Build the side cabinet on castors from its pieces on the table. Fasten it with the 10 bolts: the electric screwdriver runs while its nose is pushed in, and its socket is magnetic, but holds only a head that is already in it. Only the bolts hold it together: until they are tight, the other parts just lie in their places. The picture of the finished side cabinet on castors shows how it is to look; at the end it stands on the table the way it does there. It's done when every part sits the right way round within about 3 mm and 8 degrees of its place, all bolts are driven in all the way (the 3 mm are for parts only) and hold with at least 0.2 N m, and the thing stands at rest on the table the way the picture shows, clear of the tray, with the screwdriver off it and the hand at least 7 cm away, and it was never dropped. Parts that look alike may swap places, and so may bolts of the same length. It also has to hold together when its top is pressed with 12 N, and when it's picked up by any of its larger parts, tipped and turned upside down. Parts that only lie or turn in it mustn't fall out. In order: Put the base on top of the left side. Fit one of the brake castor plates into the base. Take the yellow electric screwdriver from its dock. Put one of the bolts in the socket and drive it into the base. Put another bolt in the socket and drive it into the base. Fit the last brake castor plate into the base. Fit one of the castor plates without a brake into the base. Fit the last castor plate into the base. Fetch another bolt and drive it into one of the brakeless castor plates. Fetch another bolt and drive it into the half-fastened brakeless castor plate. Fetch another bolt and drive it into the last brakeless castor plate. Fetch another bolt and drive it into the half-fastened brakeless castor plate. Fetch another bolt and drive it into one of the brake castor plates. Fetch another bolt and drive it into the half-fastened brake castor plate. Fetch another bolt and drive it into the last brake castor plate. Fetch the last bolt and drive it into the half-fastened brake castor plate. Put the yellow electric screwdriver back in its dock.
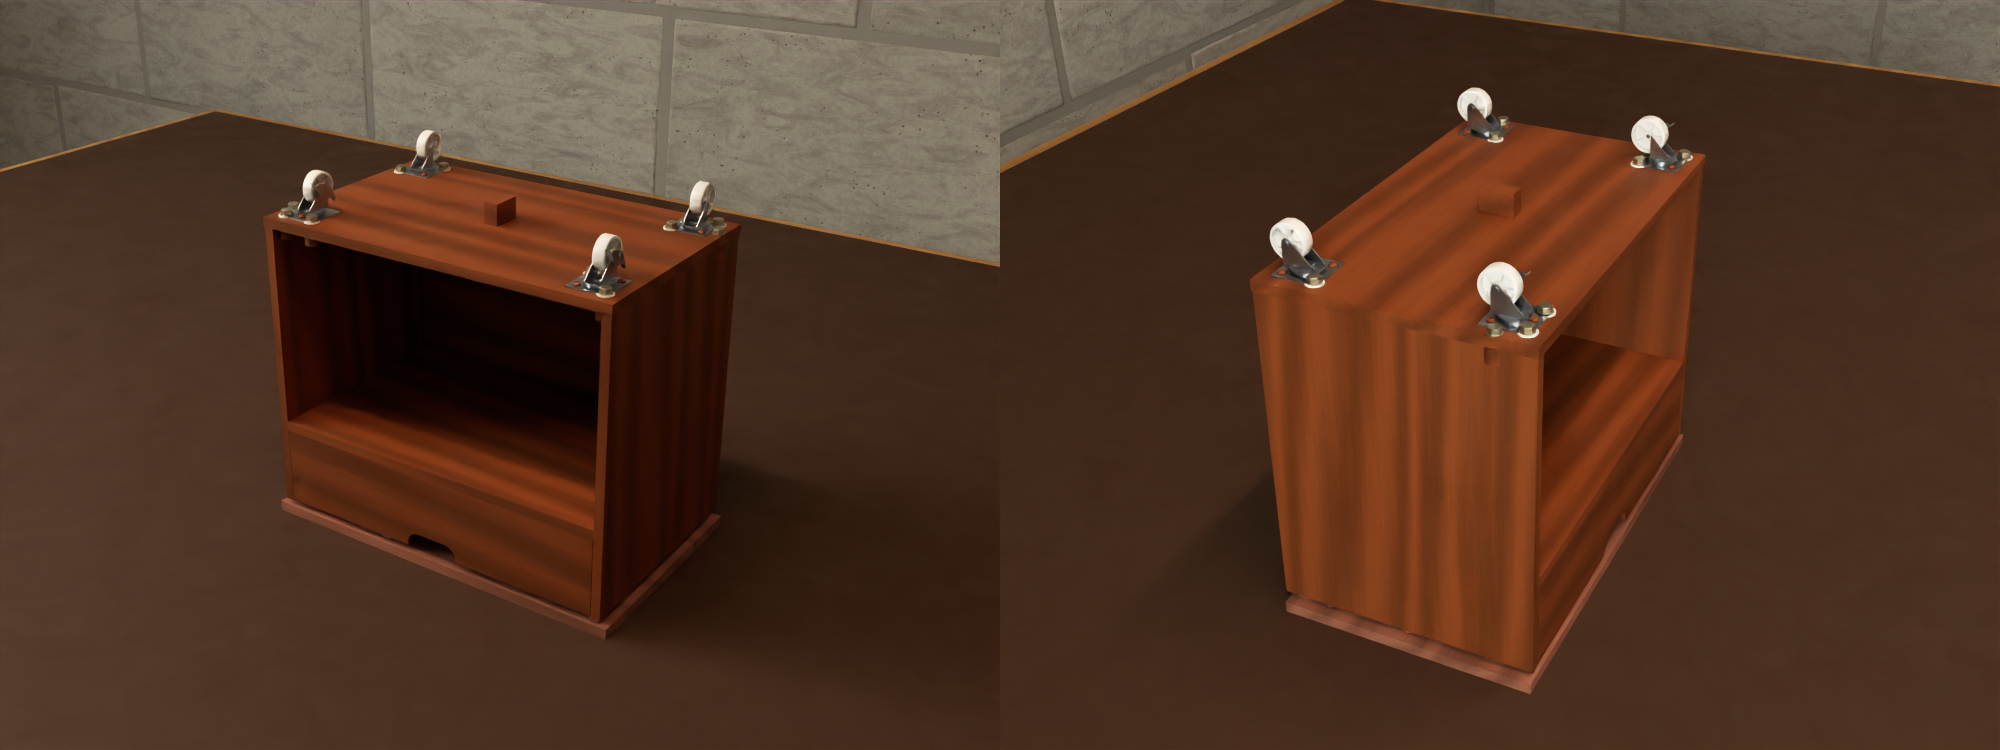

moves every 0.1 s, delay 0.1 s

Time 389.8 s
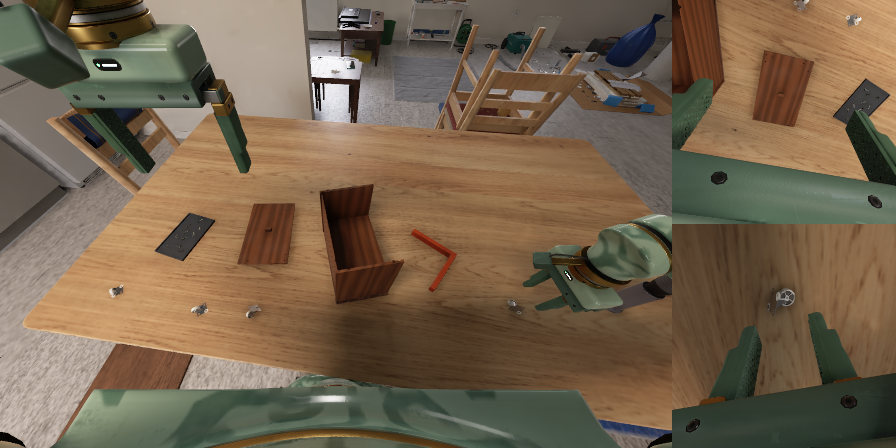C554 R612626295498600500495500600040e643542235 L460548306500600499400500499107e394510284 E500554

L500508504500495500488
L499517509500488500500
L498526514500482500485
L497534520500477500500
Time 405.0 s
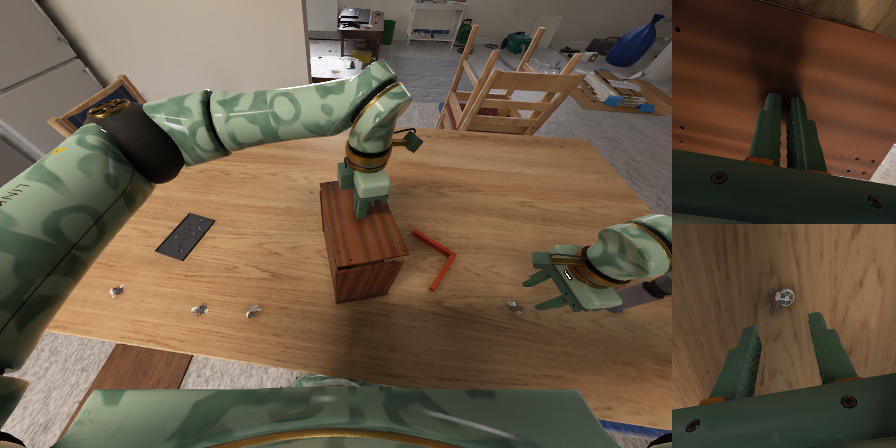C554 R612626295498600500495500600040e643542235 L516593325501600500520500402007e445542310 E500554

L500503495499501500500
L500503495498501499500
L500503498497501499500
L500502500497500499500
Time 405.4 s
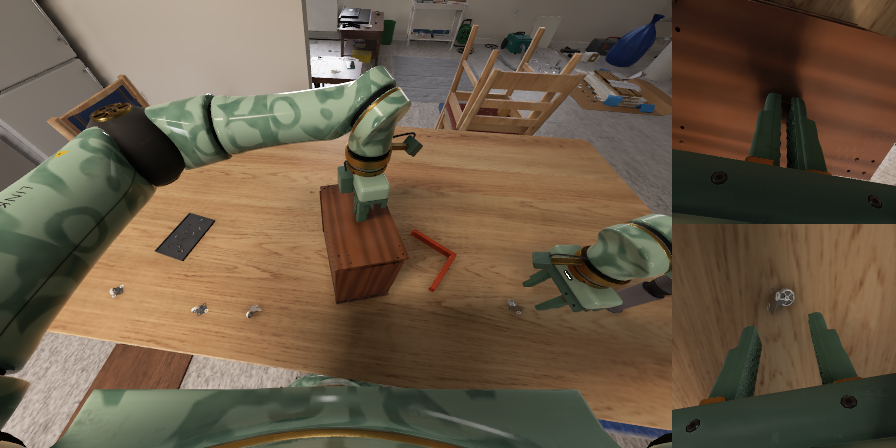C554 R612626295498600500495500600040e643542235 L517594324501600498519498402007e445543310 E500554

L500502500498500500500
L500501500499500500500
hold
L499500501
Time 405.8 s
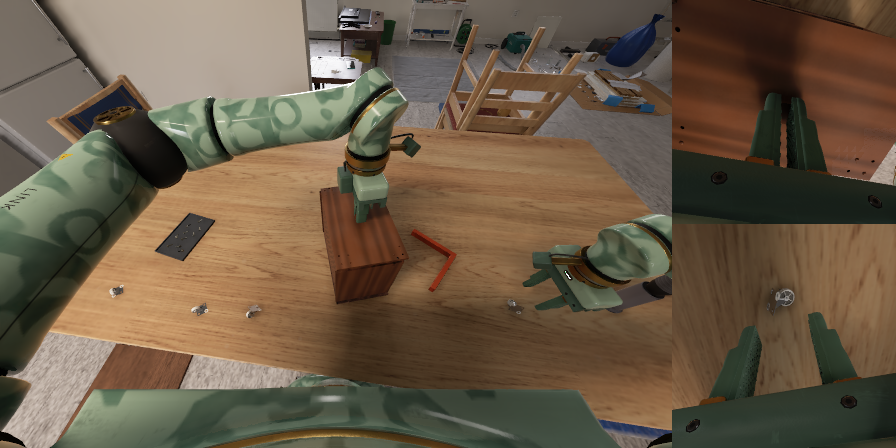C554 R612626295498600500495500600040e643542235 L517595324502600495519495402007e445544310 E500554

L499500502
L499500502
L498499501
L498500501
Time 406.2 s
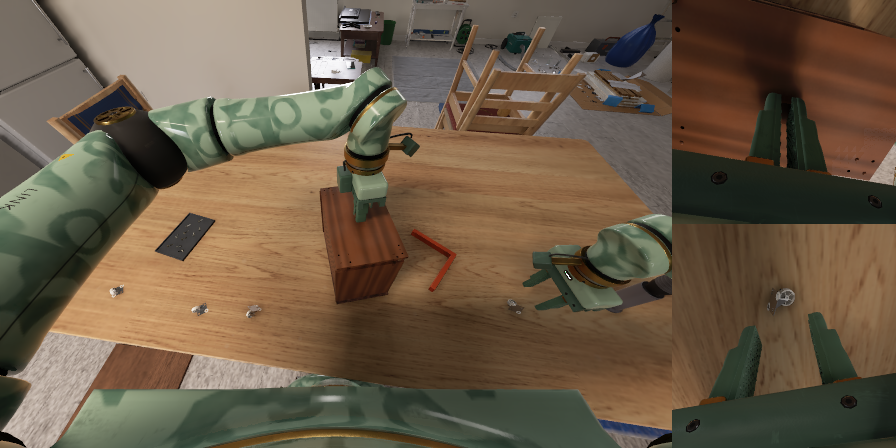C554 R612626295498600500495500600040e643542235 L516595325502600495519495402007e445544310 E500554

L498500501
hold
L500500501501500500500
L500501501502500500500
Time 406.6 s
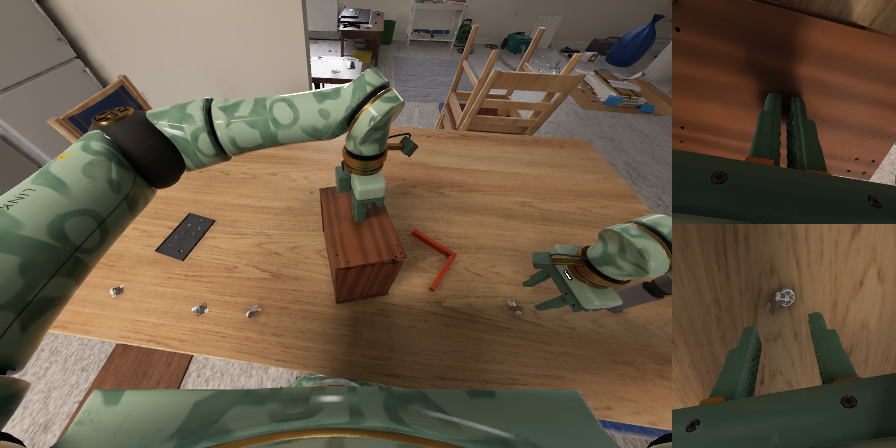C554 R612626295498600500495500600040e643542235 L516595325502600495519495402007e444544310 E500554

L501502501502500500500
L501502501503500501500
L501503501503500501500
L500503500503500500500
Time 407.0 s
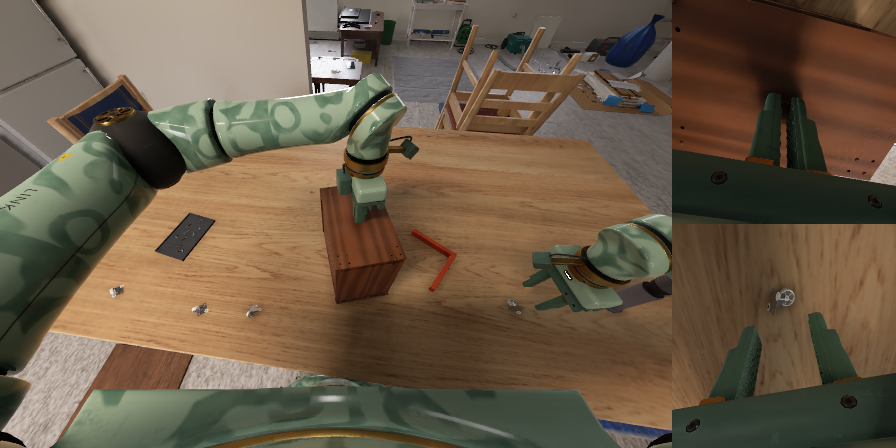C554 R612626295498600500495500600040e643542235 L516596325501600498519498402007e444545310 E500554

L499503500
L499502500
L499502501
R500500500
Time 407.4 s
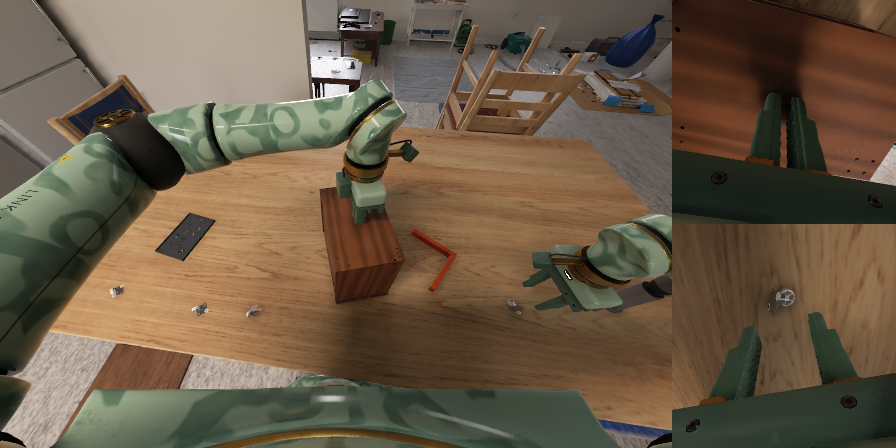C554 R612626295498600500495500600040e643542235 L516597325501600500519500402007e444545310 E500554

hold
L500501501500500500500
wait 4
L500501501500500500515
L500499501
L500498500
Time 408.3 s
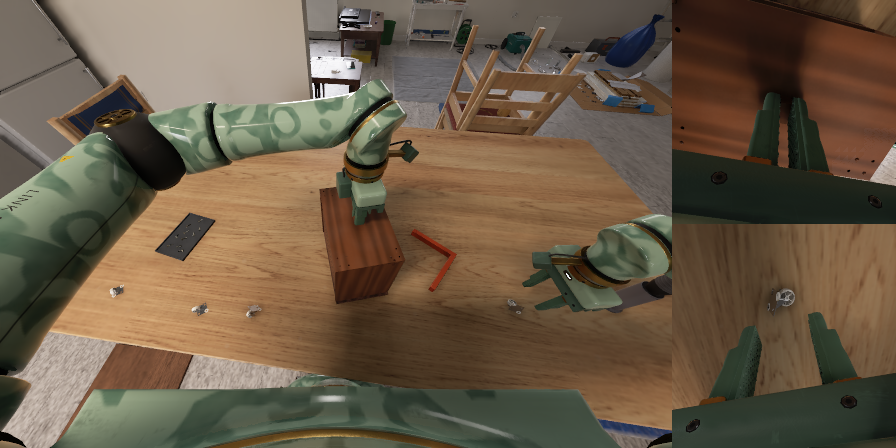C554 R612626295498600500495500600040e643542235 L516597325501600500519500402022e444545310 E500554

L501497498
L501498497
hold
hold
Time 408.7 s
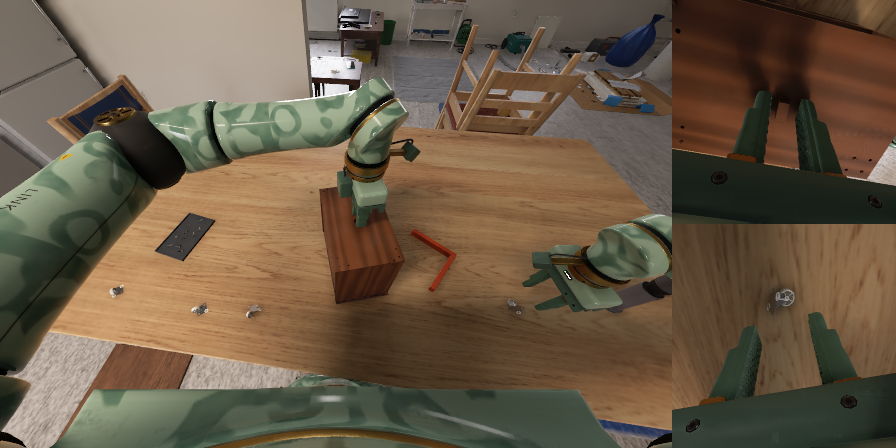C554 R612626295498600500495500600040e643542235 L516597324501600500519500402022e444545310 E500554

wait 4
L499500499500500500488
hold
hold
hold
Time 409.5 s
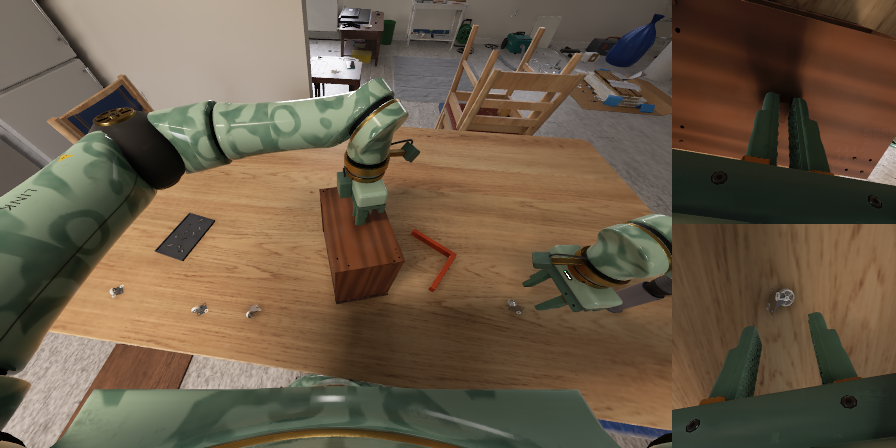C554 R612626295498600500495500600040e643542235 L516597324501600500519500402010e444545310 E500554

L500499500500500500512
hold
hold
L500500499
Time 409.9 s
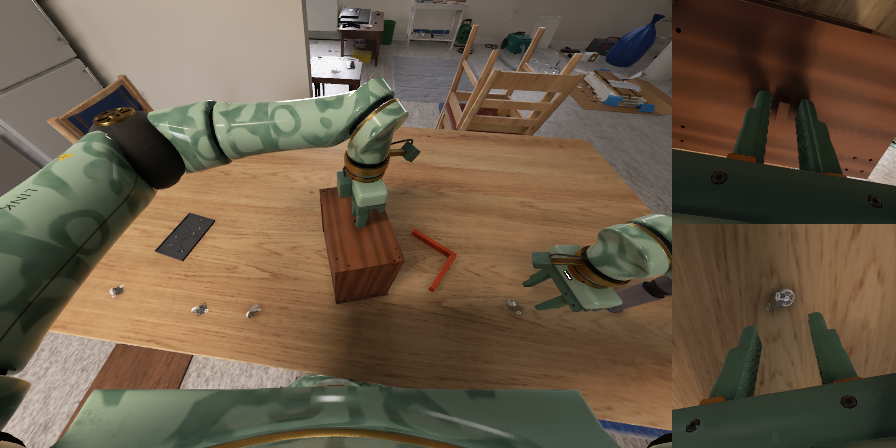C554 R612626295498600500495500600040e643542235 L516597324501600500519500402022e444545310 E500554

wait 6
L500499500500500500504
L500496499
L500492499
L499484499e500494501
L500478499500500500503
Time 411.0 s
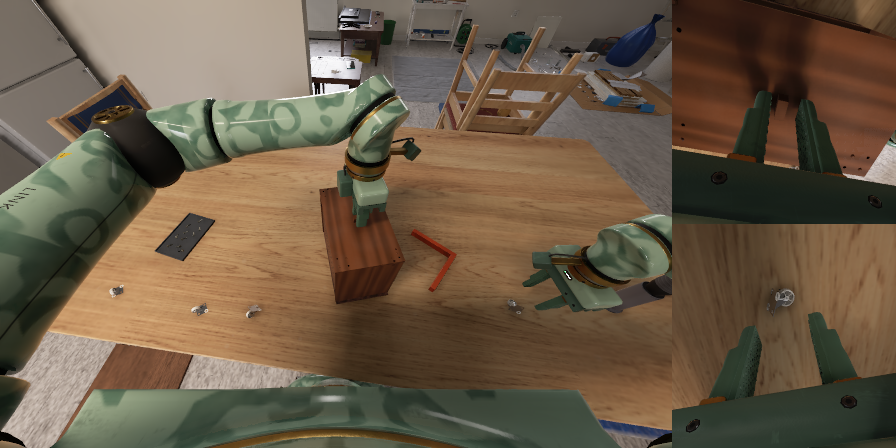C554 R612626295498600499495500600040e643542235 L516595324501600500519500402026e444543310 E500554

L500474499
L500474498
L500479499
L500486500
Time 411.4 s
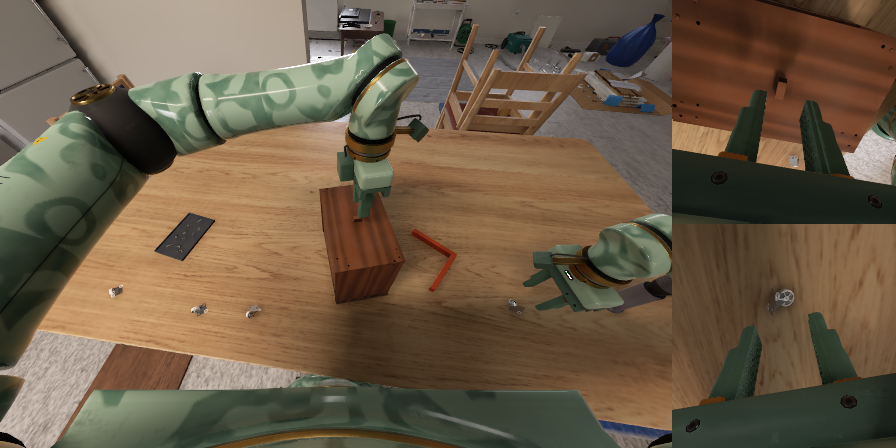C554 R612625295498600500495500600040e643542235 L516585324501600500519500402029e444538310 E500554

L500493500
L500497500500500500504
hold
L500500500500500500497
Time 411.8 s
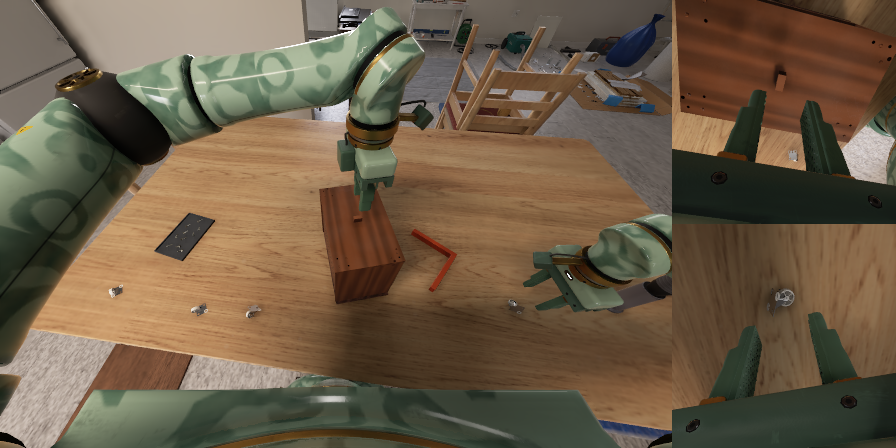C554 R612625295498600500495500600040e643542235 L516581324501600500519500402033e445535310 E500554

hold
hold
hold
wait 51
L499500499500500500505
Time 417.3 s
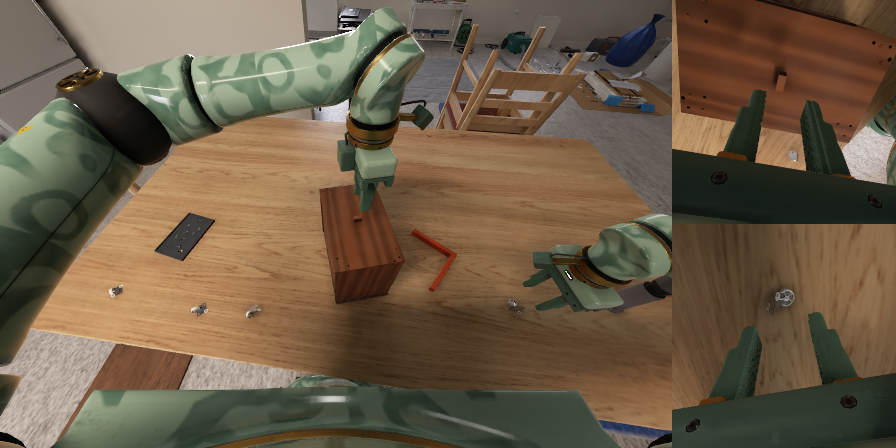C554 R612625295498600500495500600040e643542235 L516581324501600500519500402030e445535310 E500554

L495501500
L489503502
L478506505500499500500
L467510507500498500510
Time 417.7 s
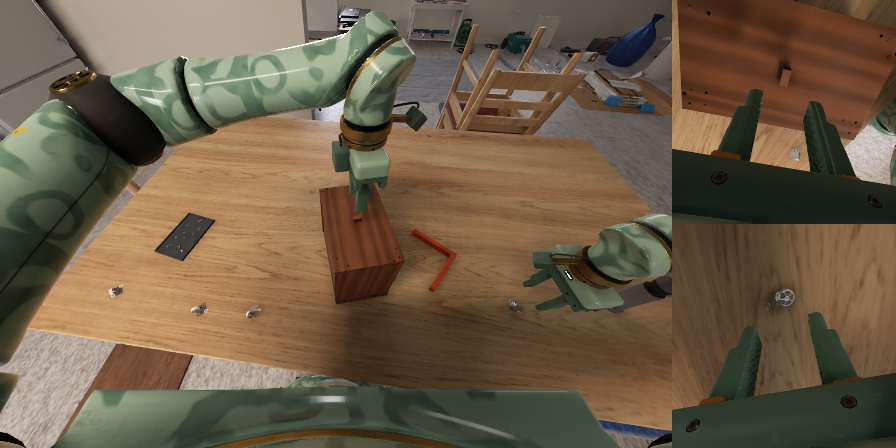C554 R612625295498600500495500600040e643542235 L513582324501600500519500402035e443536310 E500554

L458512509500497500500
L454513509500497500507
L451514510500498500500e457511491
L449515511500498501507
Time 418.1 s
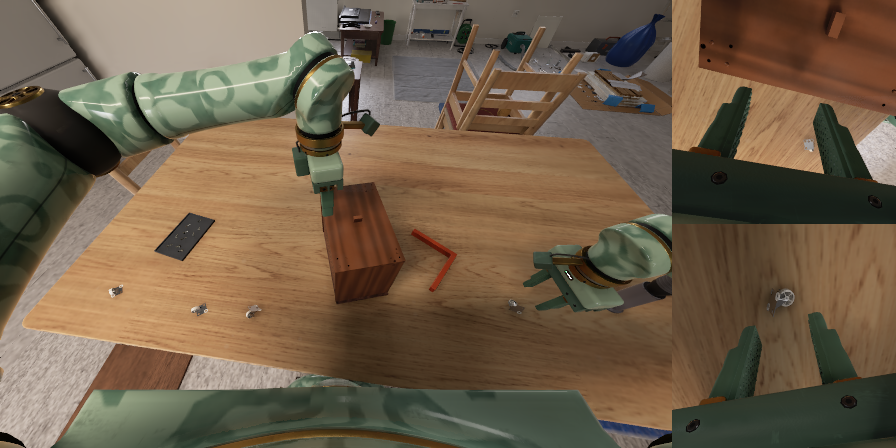C554 R612625295498600500495500600040e643542235 L496588328501600500523500403052e428539308 E500554

L448515511500497501500
L448514510500497500507
L449515508500497500500
L451516508500497500508
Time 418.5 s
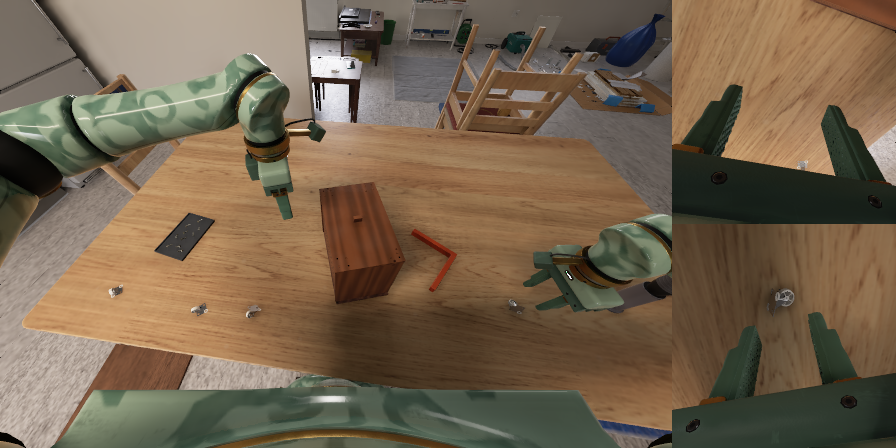C554 R612625295498600500495500600040e643542235 L474594332501600500526500403066e410542302 E500554

L451516508500497501500
L450515509500498501507
L449515510500498501500
L449516511500497500507
